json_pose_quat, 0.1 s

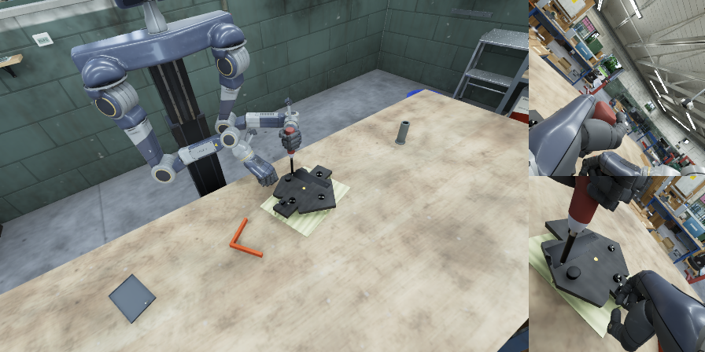R 346 150 112, 0 0 -100, 86 50 0, 0, tips 18 36 106, 18 59 108, 6 43 74, -10 40 66, -22 39 60. L 338 228 271, 27 -96 9, -95 -28 -14, 0, tips 36 -64 103, 20 -35 73, 6 -34 72, -9 -29 69, -20 -28 67. Base. Camera 1006 -148 829, -67 30 -68, 50 86 -12
{"right": {"position": [0.346, 0.150, 0.112], "rotation": [0.000, -0.499, -0.867, -0.002], "gripper": 0.000, "thumb": [0.018, 0.036, 0.106], "index": [0.018, 0.059, 0.108], "middle": [0.006, 0.043, 0.074], "ring": [-0.010, 0.040, 0.066], "little": [-0.022, 0.039, 0.060]}, "left": {"position": [0.338, 0.228, 0.271], "rotation": [0.404, 0.509, -0.443, 0.617], "gripper": 0.000, "thumb": [0.036, -0.064, 0.103], "index": [0.020, -0.035, 0.073], "middle": [0.006, -0.034, 0.072], "ring": [-0.009, -0.029, 0.069], "little": [-0.020, -0.028, 0.067]}, "base": [0.000, 0.000, 0.000]}

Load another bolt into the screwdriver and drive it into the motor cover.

{"right": {"position": [0.346, 0.149, 0.112], "index": [0.018, 0.058, 0.108]}, "left": {"position": [0.338, 0.229, 0.270], "rotation": [0.403, 0.511, -0.445, 0.615], "thumb": [0.034, -0.075, 0.095], "index": [0.021, -0.043, 0.055], "middle": [0.005, -0.044, 0.054], "ring": [-0.011, -0.042, 0.049], "little": [-0.022, -0.039, 0.049]}}
